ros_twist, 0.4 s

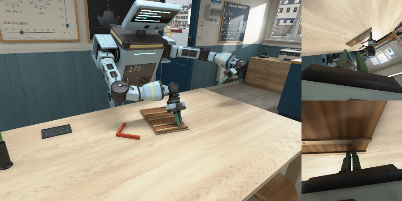R 550 -4 798, 49 -5 -87, 2 100 -4, 6. L 466 456 960, -17 -81 -56, 58 -54 60, 28. Base. Camera 1239 -709 1321, -76 54 -37, 57 82 3

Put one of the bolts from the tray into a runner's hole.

right_twist: {linear: {x: -0.003, y: 0.004, z: -0.001}, angular: {x: 0.00, y: 0.00, z: 0.00}}
right_gripper: {position: 0.000}
left_twist: {linear: {x: 0.000, y: 0.000, z: 0.000}, angular: {x: 0.00, y: 0.00, z: 0.00}}
left_gripper: {position: 0.028}
cmd_vel: {linear: {x: 0.000, y: 0.000}, angular: {z: 0.000}}
